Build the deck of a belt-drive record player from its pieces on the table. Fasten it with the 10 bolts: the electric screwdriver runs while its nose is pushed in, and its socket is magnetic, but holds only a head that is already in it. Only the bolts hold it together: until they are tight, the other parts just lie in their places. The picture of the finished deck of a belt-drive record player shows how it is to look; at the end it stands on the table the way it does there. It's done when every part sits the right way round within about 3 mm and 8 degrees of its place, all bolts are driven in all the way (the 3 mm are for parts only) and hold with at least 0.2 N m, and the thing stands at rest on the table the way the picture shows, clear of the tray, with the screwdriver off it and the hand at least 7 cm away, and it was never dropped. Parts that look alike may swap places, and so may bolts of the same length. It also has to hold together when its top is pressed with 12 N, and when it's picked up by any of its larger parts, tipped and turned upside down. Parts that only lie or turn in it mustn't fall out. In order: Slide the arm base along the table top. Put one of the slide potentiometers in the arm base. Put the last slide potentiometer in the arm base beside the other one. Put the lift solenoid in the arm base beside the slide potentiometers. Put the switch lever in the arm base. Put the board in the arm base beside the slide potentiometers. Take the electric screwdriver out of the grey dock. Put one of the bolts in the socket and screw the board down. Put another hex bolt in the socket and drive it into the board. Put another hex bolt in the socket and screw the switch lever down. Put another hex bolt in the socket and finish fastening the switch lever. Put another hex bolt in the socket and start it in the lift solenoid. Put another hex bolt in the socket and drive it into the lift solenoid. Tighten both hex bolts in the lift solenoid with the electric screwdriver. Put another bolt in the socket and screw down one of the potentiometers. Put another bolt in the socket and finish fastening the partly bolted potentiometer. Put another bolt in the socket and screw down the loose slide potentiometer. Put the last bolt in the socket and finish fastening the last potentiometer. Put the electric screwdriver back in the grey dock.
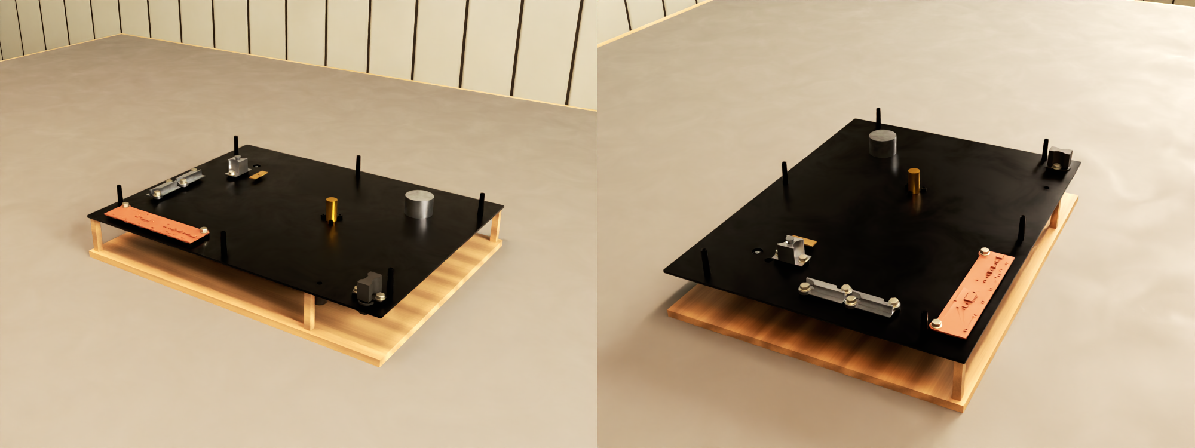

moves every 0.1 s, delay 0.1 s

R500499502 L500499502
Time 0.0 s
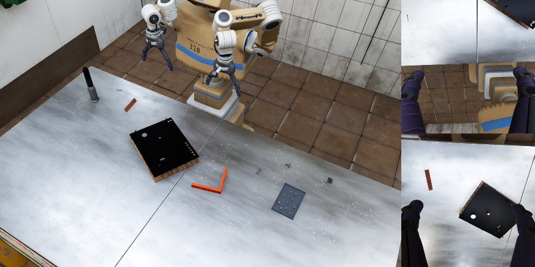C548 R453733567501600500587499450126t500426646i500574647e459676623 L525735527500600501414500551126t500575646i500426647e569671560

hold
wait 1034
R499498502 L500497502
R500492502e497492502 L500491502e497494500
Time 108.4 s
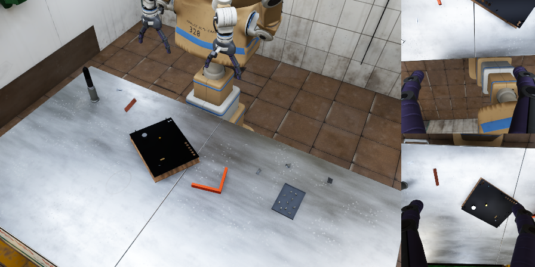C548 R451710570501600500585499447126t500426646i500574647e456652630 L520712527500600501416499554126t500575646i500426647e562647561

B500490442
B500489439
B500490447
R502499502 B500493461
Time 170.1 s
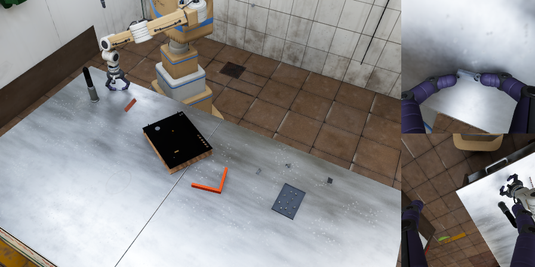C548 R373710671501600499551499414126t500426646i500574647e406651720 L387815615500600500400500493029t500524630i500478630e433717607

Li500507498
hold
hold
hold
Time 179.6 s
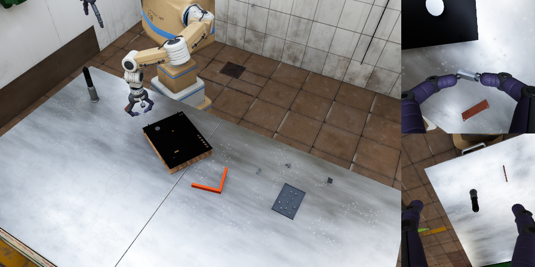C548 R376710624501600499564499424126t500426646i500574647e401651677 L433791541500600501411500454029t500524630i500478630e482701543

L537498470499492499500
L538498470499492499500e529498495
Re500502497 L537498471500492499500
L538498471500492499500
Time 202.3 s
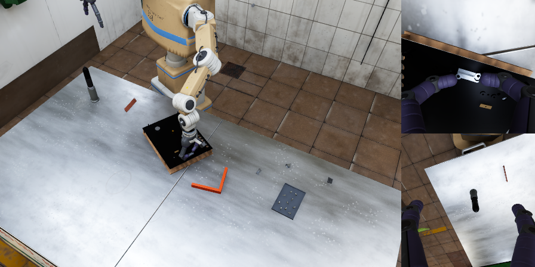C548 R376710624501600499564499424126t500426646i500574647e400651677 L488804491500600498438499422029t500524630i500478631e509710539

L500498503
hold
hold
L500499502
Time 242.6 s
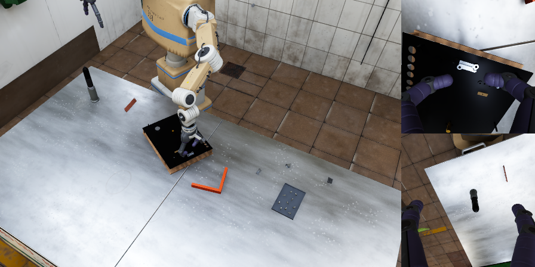C548 R376710624501600499564499424126t500426646i500574647e400651677 L488795491500600498438498422040t500529630i500472631e511705539

L501483502
L501490503
L500495502
hold
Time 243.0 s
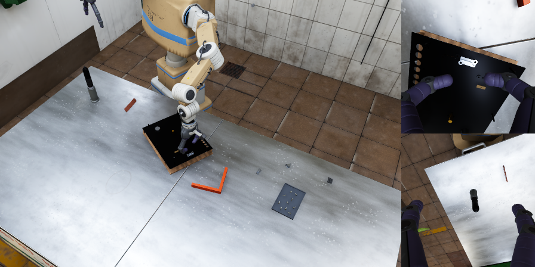C548 R376710624501600499564499424126t500426646i500574647e400651677 L489791491499600498438498422040t500529630i500472631e511703539

hold
hold
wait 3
B500502501
B497509505
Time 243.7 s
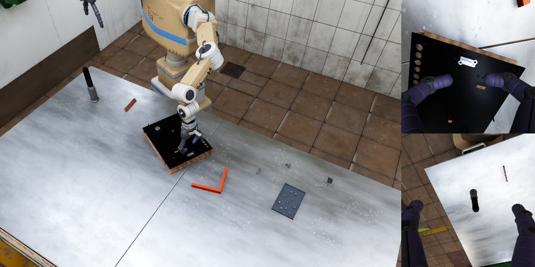C548 R376710623501600499564499424126t500426646i500574647e401651677 L489791491500600498438499422040t500529630i500472631e511703539

B492520511
B489531516
B486538519
B485539521
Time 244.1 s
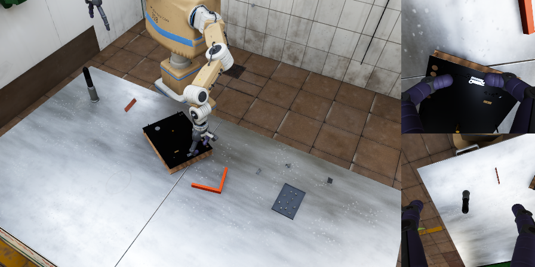C548 R390710613501600499568499426126t500426646i500574647e411651668 L507791486500600498441499419040t500529630i500472631e528703535

B487536519
B490528515
B494516509
B497509505
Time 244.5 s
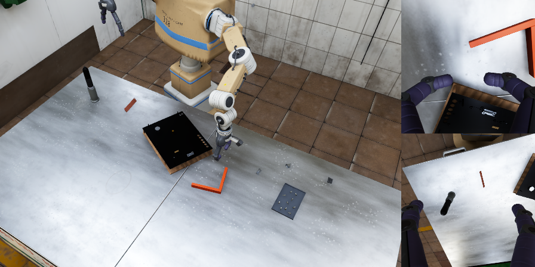C548 R403710604501600499571499429126t500426646i500574647e421651660 L526791481499600499445498417040t500529630i500472631e544703531

B497515508
B495527514
L506502500 B492537519
B491541521
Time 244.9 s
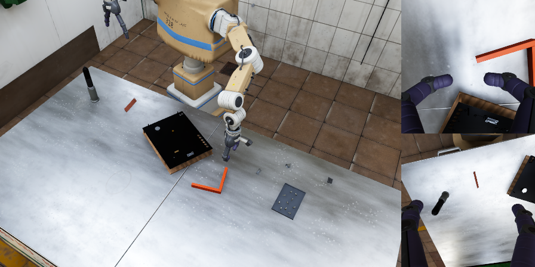C548 R413710595501600499573498432126t500426646i500574647e431651651 L541791478500600498448499415040t500529630i500472631e558704528

B492540521
B494532517
B496521511
hold
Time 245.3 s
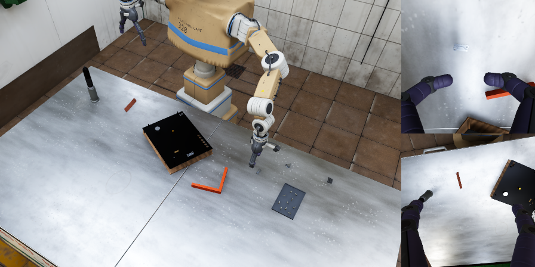C548 R429710583501600500577499436126t500426646i500574647e442651641 L562791472500600499452499412040t500529630i500472631e576703524

hold
hold
hold
hold
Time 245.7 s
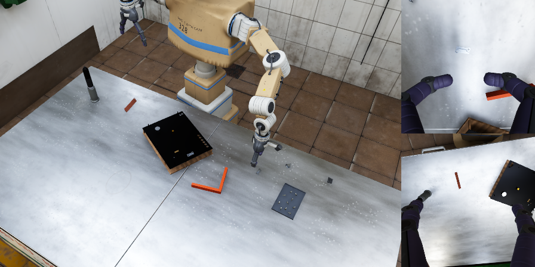C548 R428710584501600499577498436126t500426646i500574647e443651641 L562791473500600498452499412040t500529630i500472631e576703524

hold
hold
hold
hold
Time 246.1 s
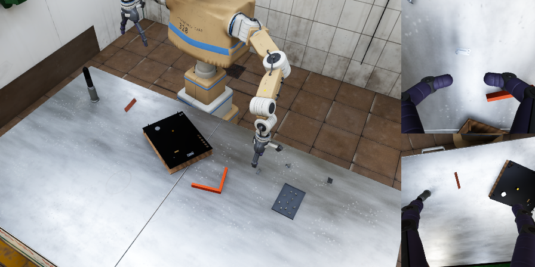C548 R429710583501600499577499436126t500426646i500574647e443651641 L562791472500600498452499412040t500529630i500472631e576703524

hold
hold
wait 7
L501501502500499500500
L503508503500497500500
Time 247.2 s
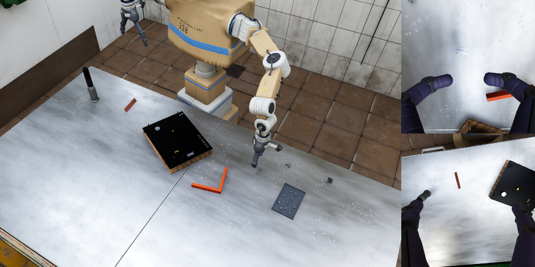C548 R429710583501600499577499436126t500426646i500574647e443651641 L562791472500600499453499412040t500529630i500472631e576704524

L505516503500494500500t500499500i500501500
L507524503501492500500
L508525502501492501500
L507520502500494501500
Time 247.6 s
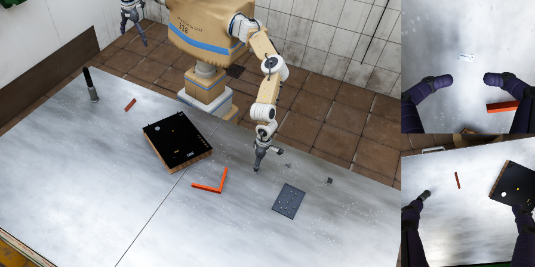C548 R429710583501600499577499436126t500426646i500574647e443651641 L565801473500600500462500408038t500528630i500473631e574710523

L504512502499496500500
hold
L500499502
hold
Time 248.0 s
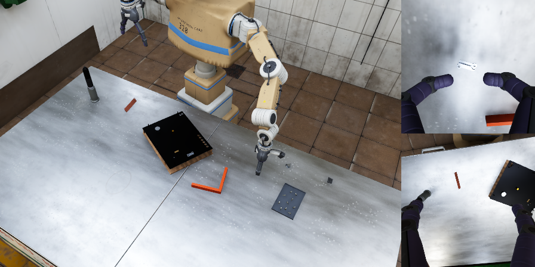C548 R429710583501600499577499436126t500426646i500574647e443651641 L566805472500600500465499406038t500528630i500473631e575712523

hold
hold
hold
hold
hold
hold
hold
hold
hold
hold
L500498503
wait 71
L500502503
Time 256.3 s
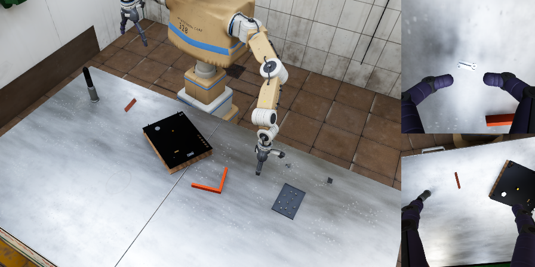C548 R429710583501600499577499436126t500426646i500574647e443651641 L566805473500600500465499406038t500528630i500473631e575712523

L500509503
L500513503
L500515504500499500500
L500513503
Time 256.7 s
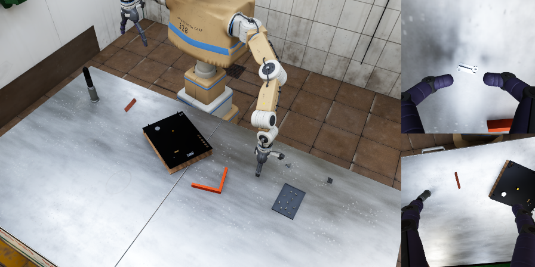C548 R429710583501600499577499436126t500426646i500574647e443651641 L566810473500600500465500406038t500528630i500473631e573715523

L501510503
L501505502
hold
hold
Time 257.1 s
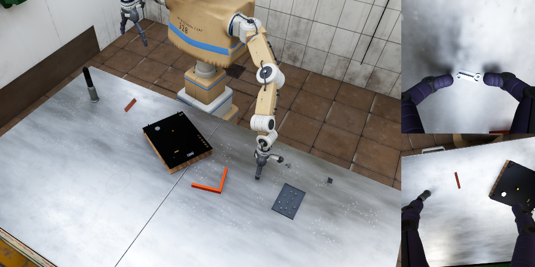C548 R429710583501600499577499436126t500426646i500574647e443651641 L567814473500600500466500406038t500528630i500473631e572718523

hold
hold
hold
hold
hold
L500498503
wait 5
L500498502
L500499502
L500500502
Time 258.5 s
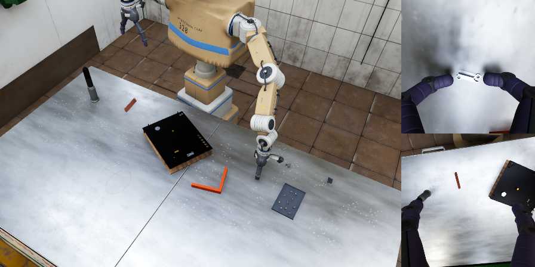C548 R429710583501600499577499436126t500426646i500574647e443651641 L567814473500600500466500406038t500528630i500473631e572718523

L500501502
L500501503
L500500503
L500500502
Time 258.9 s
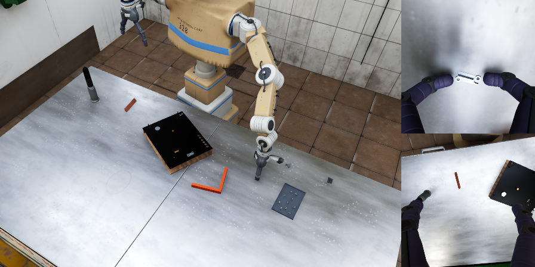C548 R429710583501600499577499436126t500426646i500574647e443651641 L567815473500600500466500406038t500528630i500473631e572719523

L500498502
hold
hold
hold
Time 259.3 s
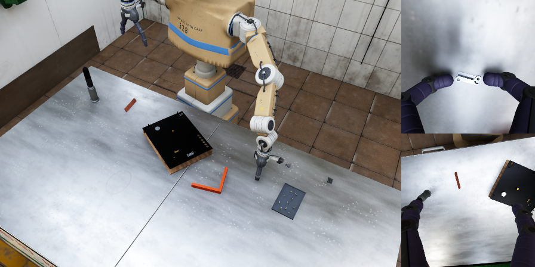C548 R429710583501600499577499436126t500426646i500574647e443651641 L567815473500600500466500406038t500528630i500473630e572719523

hold
hold
hold
Li500499500
hold
hold
hold
hold
hold
hold
Li500500501
hold
hold
L500498503
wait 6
Li500499500
hold
hold
hold
hold
hold
Li500499501
hold
L499498502
hold
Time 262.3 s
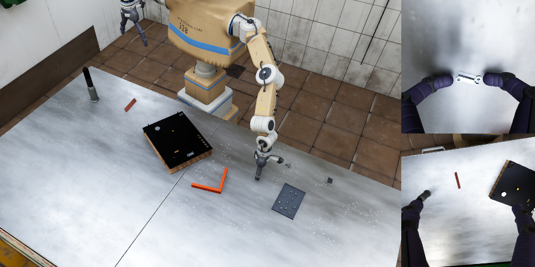C548 R429710583501600499577499436126t500426646i500574647e443651641 L567815473500600500466500406038t500528630i500473631e572719523

Li500499500
hold
hold
hold
hold
hold
L500498502
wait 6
Lt500497500i500502501
Lt500495500i500505500
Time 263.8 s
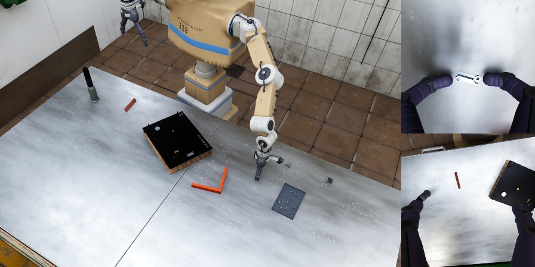C548 R429710583501600499577499436126t500426646i500574647e443651641 L567815473500600500466500406038t500527630i500472631e571719523

hold
Lt500497500i500505500
Lt500498500i500505500
Lt500503500i500501500
Lt500501498i500504498
